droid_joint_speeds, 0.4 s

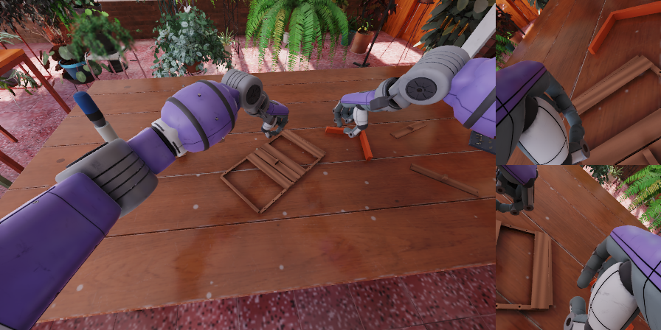R joints 119 68 -94 103 70 -50 29, 571 -297 133, 0 0 -100, 98 21 0, 5, tips 17 33 107, 18 61 108, 7 44 74, -10 40 66. L joints 96 2 -64 59 58 -56 -4, 633 -128 77, 4 -5 -100, -61 79 -7, 0, tips 18 -41 106, 19 -53 107, 7 -45 63, -10 -43 56. Torso joints 365. Base. Head -5 50. Camera 182 -6 479, 64 -5 -77, -8 -100 0

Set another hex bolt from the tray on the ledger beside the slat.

[0.00, 0.00, 0.00, 0.00, 0.00, 0.00, 0.00, 0.95, 0.000, 0.000, 0.000, 0.000, 0.000, 0.000, 0.000, 0.000, 0.000, 0.000, 0.000, 0.000, -0.06, 0.05, 0.00, 0.05, -0.02, 0.03, 0.00, 1.00, 0.000, 0.000, 0.000, 0.000, 0.000, 0.000, 0.000, 0.000, 0.000, 0.000, 0.000, 0.000, 0.000, 0.000, 0.000, 0.000, 0.00, 0.00]
